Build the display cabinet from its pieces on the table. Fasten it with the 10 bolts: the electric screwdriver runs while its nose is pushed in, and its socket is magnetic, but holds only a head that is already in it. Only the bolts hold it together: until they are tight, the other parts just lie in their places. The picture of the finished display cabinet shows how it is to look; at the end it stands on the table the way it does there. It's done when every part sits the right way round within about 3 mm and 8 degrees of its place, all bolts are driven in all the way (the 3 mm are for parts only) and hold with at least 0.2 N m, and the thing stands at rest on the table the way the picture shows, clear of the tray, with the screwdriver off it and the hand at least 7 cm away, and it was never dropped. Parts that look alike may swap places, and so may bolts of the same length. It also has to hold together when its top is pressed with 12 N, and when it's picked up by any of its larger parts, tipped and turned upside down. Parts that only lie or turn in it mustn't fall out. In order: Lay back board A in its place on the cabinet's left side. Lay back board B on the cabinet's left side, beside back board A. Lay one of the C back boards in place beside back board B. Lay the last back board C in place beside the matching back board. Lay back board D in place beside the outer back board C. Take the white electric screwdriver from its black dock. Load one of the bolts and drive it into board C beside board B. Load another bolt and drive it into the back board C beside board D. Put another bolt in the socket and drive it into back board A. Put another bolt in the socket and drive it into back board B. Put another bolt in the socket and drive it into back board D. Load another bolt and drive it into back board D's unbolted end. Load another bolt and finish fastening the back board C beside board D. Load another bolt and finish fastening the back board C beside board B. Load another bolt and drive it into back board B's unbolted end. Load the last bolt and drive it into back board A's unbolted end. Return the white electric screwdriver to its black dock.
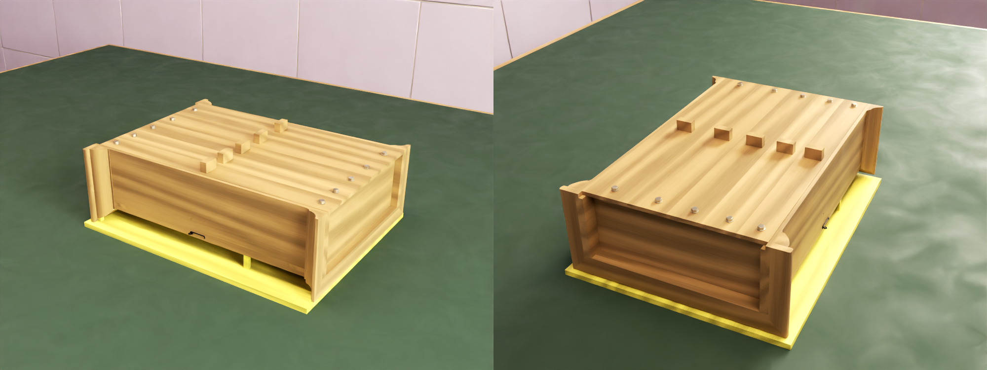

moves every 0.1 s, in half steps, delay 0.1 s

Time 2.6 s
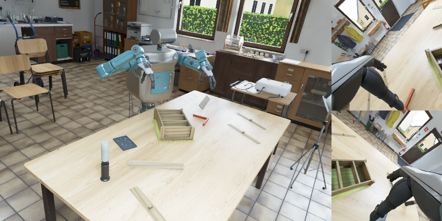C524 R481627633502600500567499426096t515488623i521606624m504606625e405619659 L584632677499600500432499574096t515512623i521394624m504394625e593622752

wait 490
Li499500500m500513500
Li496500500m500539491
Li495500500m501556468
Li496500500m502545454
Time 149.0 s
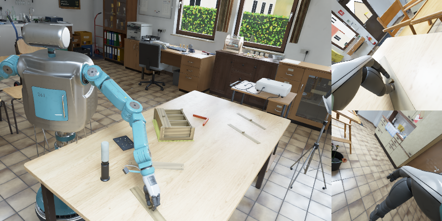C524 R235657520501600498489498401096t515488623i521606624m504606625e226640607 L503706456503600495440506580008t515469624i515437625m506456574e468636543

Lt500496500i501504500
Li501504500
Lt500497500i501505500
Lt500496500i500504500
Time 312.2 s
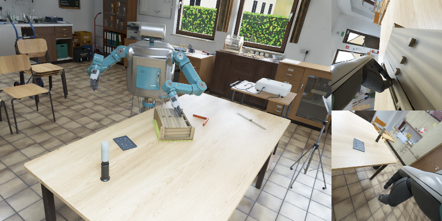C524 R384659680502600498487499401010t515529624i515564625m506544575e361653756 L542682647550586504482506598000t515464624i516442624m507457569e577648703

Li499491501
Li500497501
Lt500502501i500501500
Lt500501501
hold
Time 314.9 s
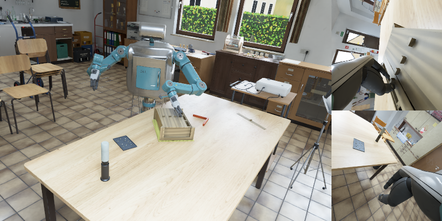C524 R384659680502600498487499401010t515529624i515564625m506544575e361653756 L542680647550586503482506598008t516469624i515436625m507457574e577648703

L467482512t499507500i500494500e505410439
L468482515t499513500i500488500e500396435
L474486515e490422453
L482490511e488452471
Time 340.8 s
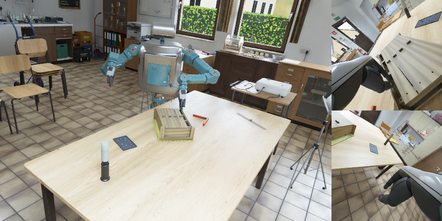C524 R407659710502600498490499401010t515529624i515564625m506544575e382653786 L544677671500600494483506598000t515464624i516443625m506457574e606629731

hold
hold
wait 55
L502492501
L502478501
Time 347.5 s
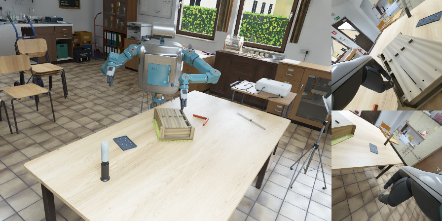C524 R407659710502600498490499401010t515529624i515564625m506544575e382653786 L546678672500600494483506598000t515464624i516443625m506457574e607629732

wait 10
L500504500
L498514499
L497524501
L499524502
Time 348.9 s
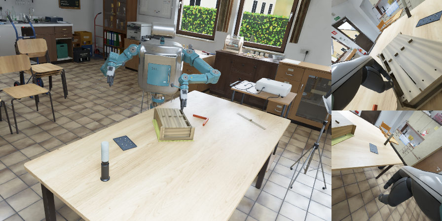C524 R407659710502600498490499401010t515529624i515564625m506544575e382653786 L546680672500600494483506598000t515464624i516443625m506457574e607630733

L500520500
L501516498
L501512498
L501512498
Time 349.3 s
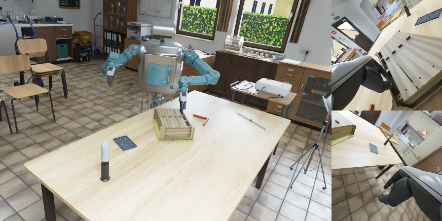C524 R407659710502600498490498401010t515529624i515564625m506544575e382653786 L546684672500600494483506598000t515464624i516443625m506457574e607632733

hold
L500514500t501500500
hold
L498514499
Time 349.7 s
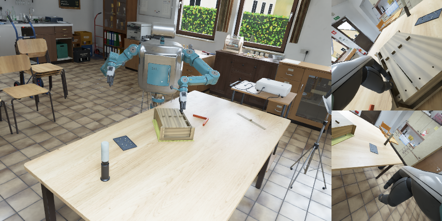C524 R407659710502600498490498401010t515529624i515564625m506544575e382653786 L545684672500600494483506598000t513464624i516443625m506457574e606632733

L498512499t503500500
L498512499
L497512501t505500501
L496512501t505500501
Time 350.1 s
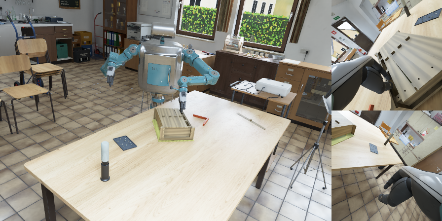C524 R407659710502600498490498401010t515529624i515564625m506544575e382653786 L545684672500600494483506598000t513464624i516443625m506457574e606632732

Lt502500500
L494500500t500496499i500503499m500500499
Lt500493498i501507498m500500497
L494500498t500494498
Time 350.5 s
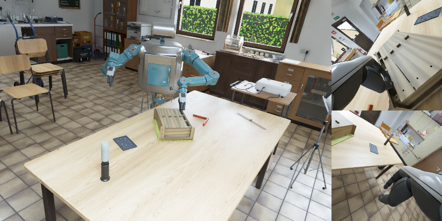C524 R407659710502600498490498401010t515529624i515564625m506544575e382653786 L545685672501600494482506598000t516462624i516444625m506456574e605633732

L494502498i500503499m500500497
Lt500499500m500500497
L496502501i500499500m500500497
L498498499m500500497
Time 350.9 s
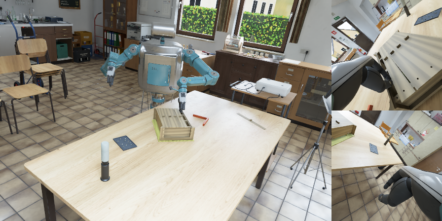C524 R407659710502600498490498401010t515529624i515564625m506544575e382653786 L544685671500600494483506598000t515459623i517447624m506456570e605633732

L500492500t500501500m500500497
L502480501i500499500m500500499e505484497
L502470501t500504501i499496501m500500504
L500464500t500504501m500500506
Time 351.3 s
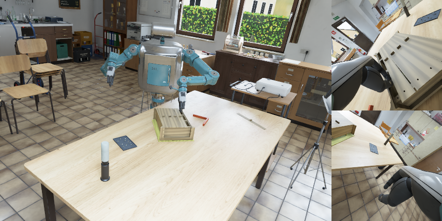C524 R407659710502600498490499401010t515529624i515564625m506544575e382652786 L544682671500600494483506598000t515460623i517446624m506456567e606630732

L500468500i499497501m500500506
L501480498i500499501
L500494500
hold
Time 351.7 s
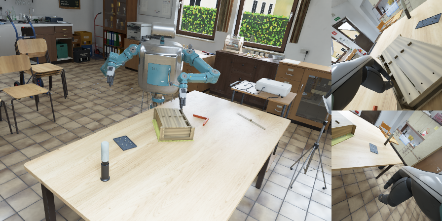C524 R407659710502600498490499401010t515529624i515564625m506544575e382652786 L544676672500600494483506598000t515463624i516442625m506456574e606629731

hold
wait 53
L500498500
L503486499
L503476497
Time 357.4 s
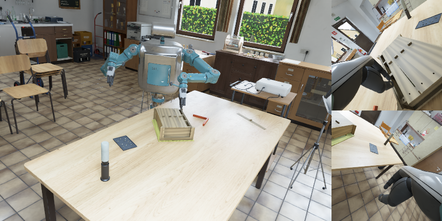C524 R407659710502600498490499401010t515529624i515564625m506544575e382652786 L544675671500600494483506598000t515463624i516442626m506456574e606628731

L506492500
L510516503
L508526502
L501524503
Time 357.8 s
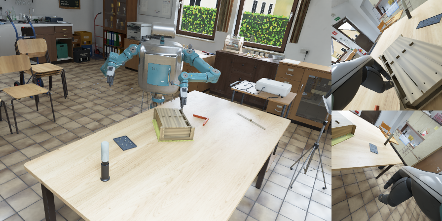C524 R407659710502600498490499401010t515529624i515564625m506544575e382652786 L546677672500600494483506598000t515463624i516442626m506456574e607629732

L499514502
hold
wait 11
L500502500
L500510500
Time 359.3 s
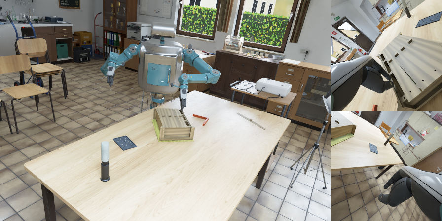C524 R407659710502600498490499401010t515529624i515564625m506544575e382652786 L546678672500600494483506598000t515463624i516442626m506456574e607629732

L500522500
L502526501
L501524503
L500518500
